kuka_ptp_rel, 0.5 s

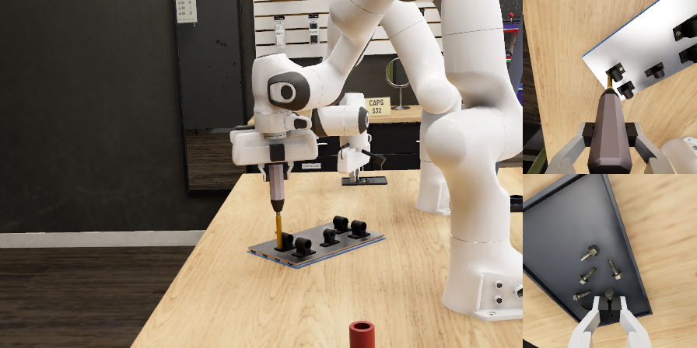R joints -12 27 -29 147 57 15 -73, 307 -680 16, 0 0 -100, 37 93 0, 3. L joints 44 6 -9 132 2 42 -42, 484 58 199, -1 0 -100, -97 -24 1, 33. Camera 285 1829 600, 13 -97 -22, -99 -12 -5

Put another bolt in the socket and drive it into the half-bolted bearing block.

R: PTP_REL {A1 2.93, A2 -2.47, A3 -3.57, A4 1.45, A5 -3.95, A6 1.06, A7 3.21}
R: GRIP(0.5)
L: PTP_REL {A1 -0.02, A2 0.29, A3 0.05, A4 0.09, A5 0.08, A6 -0.37, A7 -0.04}
L: GRIP(22.7)
